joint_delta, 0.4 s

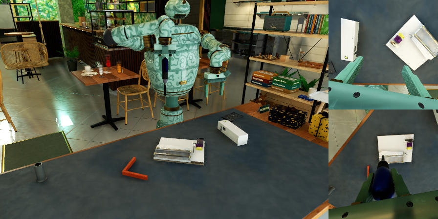R joints 114 61 -93 113 149 -125 -53, 399 -296 1235, 1 -1 -100, 51 86 0, 35. L joints 81 -9 -72 50 109 -120 -95, 522 -59 1087, 0 0 -100, -20 -98 0, 83. Torso joints 441. Base. Camera 1427 -906 1505, -79 47 -39, 51 86 0

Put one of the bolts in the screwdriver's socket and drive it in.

R502499500500502499501490 L494521493535508498549502 B500500500
